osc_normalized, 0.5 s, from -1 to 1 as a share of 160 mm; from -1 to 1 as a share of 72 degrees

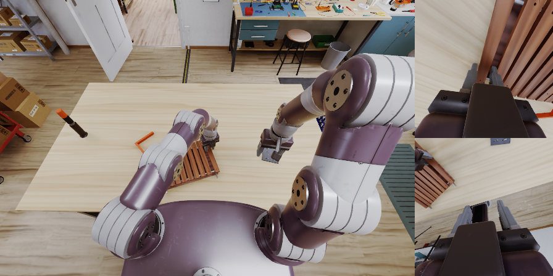R 346 -226 1100, 0 1 -100, -13 -99 0, 60. L 529 2 820, -1 1 -100, -40 92 1, 31. Base. Camera 14 1 1701, 55 1 -83, 2 -100 0

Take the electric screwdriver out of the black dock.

[0.000, 0.000, 0.000, 0.000, 0.000, 0.000, -0.27, -0.105, -0.136, 0.017, 0.003, -0.004, 0.617, -0.50, 0.000, 0.000, 0.000]
